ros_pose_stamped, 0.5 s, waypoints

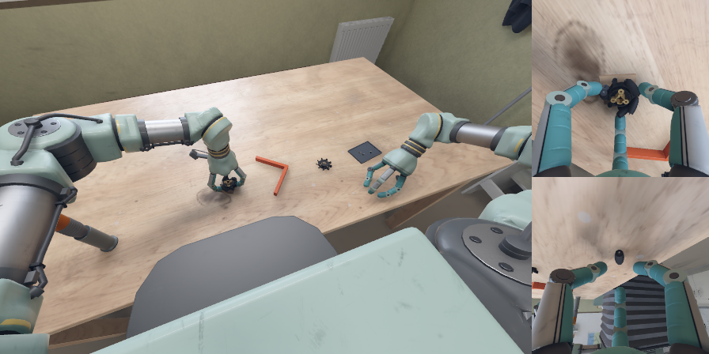R 286 -478 791, -21 58 -79, -95 7 31, 44, tips 0 -30 146, 26 15 146, -26 15 146. L 480 -21 791, 0 1 -100, 100 -3 0, 60, tips 0 37 146, 33 -19 146, -33 -19 146. Base. Camera 93 -27 1334, 54 -19 -82, -33 -94 0
right_pose: {position: {x: 0.2860, y: -0.4782, z: 0.7908}, orientation: {x: -0.609, y: 0.723, z: 0.306, w: 0.111}}
right_gripper: {position: 0.0435}
right_thumb: {thumb_x: 0.0000, thumb_y: -0.0302, thumb_z: 0.1463}
right_index: {index_x: 0.0259, index_y: 0.0146, index_z: 0.1461}
right_middle: {middle_x: -0.0255, middle_y: 0.0145, middle_z: 0.1462}
left_pose: {position: {x: 0.4801, y: -0.0211, z: 0.7909}, orientation: {x: -0.716, y: -0.698, z: -0.004, w: 0.004}}
left_gripper: {position: 0.0597}
left_thumb: {thumb_x: 0.0000, thumb_y: 0.0373, thumb_z: 0.1464}
left_index: {index_x: 0.0332, index_y: -0.0189, index_z: 0.1463}
left_middle: {middle_x: -0.0328, middle_y: -0.0193, middle_z: 0.1465}
base: {forward: 0.0000, left: 0.0000, turn_left: 0.000}

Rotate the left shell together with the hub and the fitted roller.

right_pose: {position: {x: 0.2861, y: -0.4782, z: 0.7907}, orientation: {x: -0.610, y: 0.724, z: 0.304, w: 0.111}}
right_gripper: {position: 0.0427}
right_thumb: {thumb_x: 0.0000, thumb_y: -0.0303, thumb_z: 0.1462}
right_index: {index_x: 0.0260, index_y: 0.0146, index_z: 0.1461}
right_middle: {middle_x: -0.0256, middle_y: 0.0146, middle_z: 0.1461}
left_pose: {position: {x: 0.4800, y: -0.0210, z: 0.7905}, orientation: {x: -0.501, y: -0.865, z: -0.003, w: 0.004}}
left_gripper: {position: 0.0451}
left_thumb: {thumb_x: 0.0000, thumb_y: 0.0298, thumb_z: 0.1447}
left_index: {index_x: 0.0242, index_y: -0.0142, index_z: 0.1445}
left_middle: {middle_x: -0.0234, middle_y: -0.0139, middle_z: 0.1445}
base: {forward: 0.0000, left: -0.0001, turn_left: 0.000}
